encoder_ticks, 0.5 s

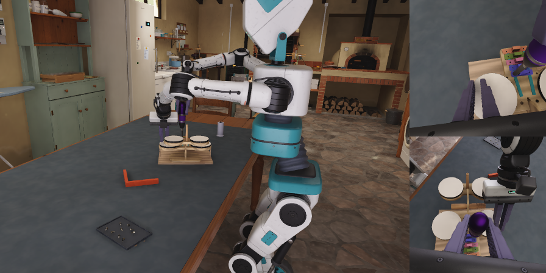R joints 115 38 -123 80 -31 67 100, 509 -120 990, -12 59 -80, 98 21 1, 35. L joints 94 9 -114 68 111 -41 164, 585 -72 854, 20 -46 -86, -92 -39 0, 13. Torso joints 333. Base. Camera -5 1240 1311, 27 -92 -29, -96 -29 4
3353,2484,651,2958,1699,2810,3185,35,3120,2151,757,2823,3314,1580,3916,13,333,0,0,2048

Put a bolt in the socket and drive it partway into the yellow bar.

3365,2481,657,2951,1705,2827,3193,25,3115,2148,755,2818,3315,1579,3913,13,334,0,0,2048
